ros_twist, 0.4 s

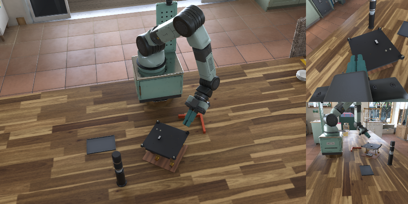R 409 62 190, 55 -61 -57, -74 -67 0, 6. Camera 1272 -223 1213, -71 11 -70, 18 98 -3

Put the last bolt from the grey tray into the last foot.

twist: {linear: {x: -0.002, y: 0.015, z: -0.016}, angular: {x: 0.00, y: 0.01, z: 0.05}}
gripper: {position: 0.000}
